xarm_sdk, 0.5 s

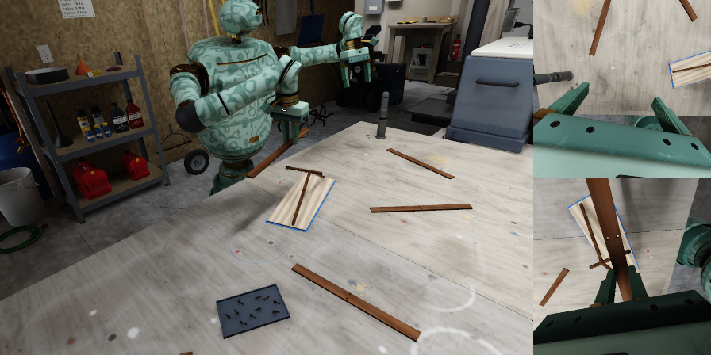R 507 -146 225, -4 10 -99, -99 -17 2, 23. L 460 299 312, 23 -4 -97, -17 -98 0, 110. Base. Camera 1131 -826 601, -65 59 -48, 69 72 -6
right.set_servo_cartesian([506.6, -146.2, 225.3, 178.6, 6.1, -80.5])
right.set_gripper_position(178)
left.set_servo_cartesian([459.9, 299.1, 311.5, 179.9, -13.6, -10.0])
left.set_gripper_position(850)
base.move(0.0, 0.0, 0.0)

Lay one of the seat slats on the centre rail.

right.set_servo_cartesian([516.2, -65.0, 183.7, 180.3, 0.3, -71.0])
right.set_gripper_position(101)
left.set_servo_cartesian([459.7, 298.8, 311.6, 179.9, -13.7, -9.9])
